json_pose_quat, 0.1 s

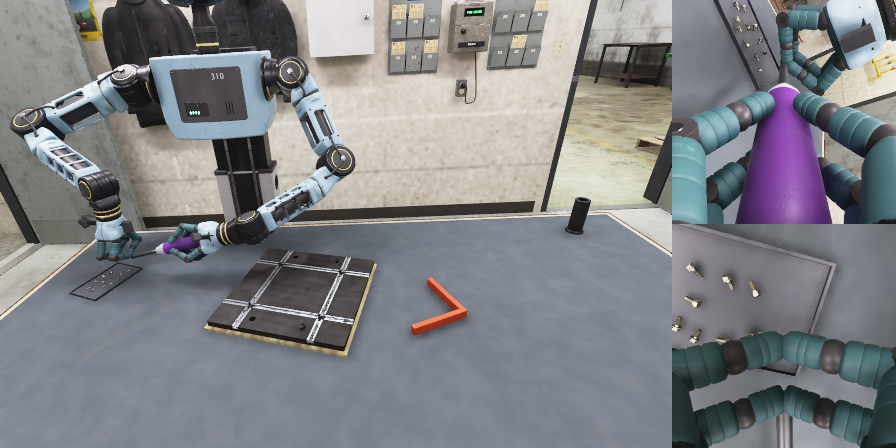R 350 -249 37, 0 -5 -100, -100 9 0, 0, tips 19 -6 108, 19 6 108, -19 5 108, -19 -5 108. L 364 -74 86, -9 -96 -25, -51 -18 84, 10, tips 19 13 129, 19 -13 129, -19 -11 129, -19 11 129. Base. Camera 1162 385 548, -89 -4 -46, -2 100 -5
{"right": {"position": [0.350, -0.249, 0.037], "rotation": [0.020, 0.674, -0.738, 0.019], "gripper": 0.000, "thumb": [0.019, -0.006, 0.108], "index": [0.019, 0.006, 0.108], "middle": [-0.019, 0.005, 0.108], "ring": [-0.019, -0.005, 0.108]}, "left": {"position": [0.364, -0.074, 0.086], "rotation": [0.598, 0.756, -0.234, 0.128], "gripper": 0.010, "thumb": [0.019, 0.013, 0.129], "index": [0.019, -0.013, 0.129], "middle": [-0.019, -0.011, 0.129], "ring": [-0.019, 0.011, 0.129]}, "base": [0.000, 0.000, 0.000]}

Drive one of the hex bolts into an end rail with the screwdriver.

{"right": {"position": [0.349, -0.253, 0.037], "thumb": [0.019, -0.004, 0.107], "index": [0.019, 0.002, 0.105], "middle": [-0.019, 0.002, 0.106], "ring": [-0.019, -0.002, 0.106]}, "left": {"position": [0.364, -0.074, 0.087], "gripper": 0.000, "thumb": [0.018, 0.002, 0.124], "index": [0.025, 0.005, 0.119], "middle": [-0.013, 0.003, 0.122], "ring": [-0.013, -0.003, 0.123]}}
